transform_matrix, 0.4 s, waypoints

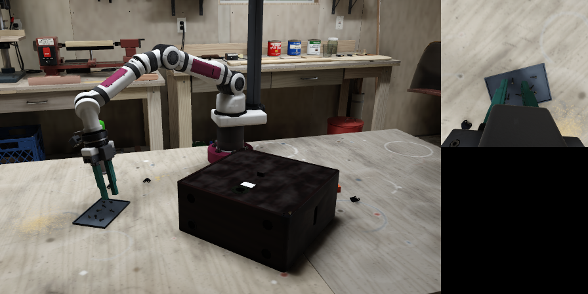R 308 -434 64, 15 14 -98, 67 -75 -1, 24. Camera 1333 -389 553, -91 24 -34, 26 97 0
matrix: 0.731 0.666 0.151 0.308 0.651 -0.746 0.142 -0.434 0.207 -0.006 -0.978 0.064; gripper: 0.024

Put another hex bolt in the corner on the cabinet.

matrix: 0.678 0.725 0.121 0.296 0.714 -0.688 0.130 -0.442 0.178 -0.002 -0.984 0.030
